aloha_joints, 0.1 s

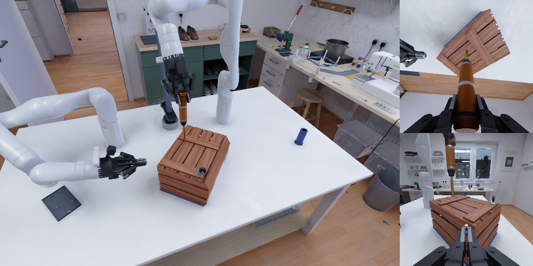R joints -68 81 -66 112 -12 49 118, 420 -223 183, 1 99 -15, 100 0 0, 2. L joints 54 14 -17 79 32 83 99, 364 -24 409, 47 7 -88, -14 99 0, 31. Camera 1016 -216 807, -71 29 -64, 36 93 3
[0.941, 0.241, -0.299, 1.387, 0.559, 1.441, 1.720, 0.36, -1.191, 1.406, -1.145, 1.953, -0.211, 0.854, 2.051, 0.02]

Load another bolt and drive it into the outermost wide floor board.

[0.995, 0.386, -0.302, 1.176, 0.606, 1.515, 1.720, 0.01, -1.192, 1.407, -1.145, 1.953, -0.211, 0.854, 2.052, 0.02]
